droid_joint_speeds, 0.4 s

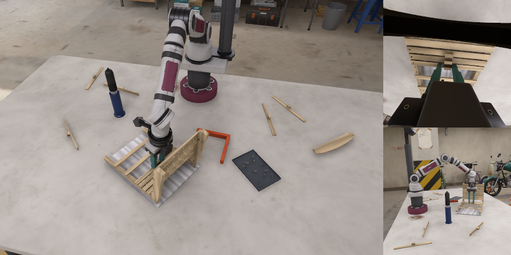R joints 1 54 75 -29 67 -74, 472 -44 49, -11 -17 -98, 89 -46 -2, 26. Camera 993 191 765, -69 -16 -70, -22 98 -1

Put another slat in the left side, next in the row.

[-0.01, -0.10, 0.07, 0.01, 0.02, -0.03, 0.67]
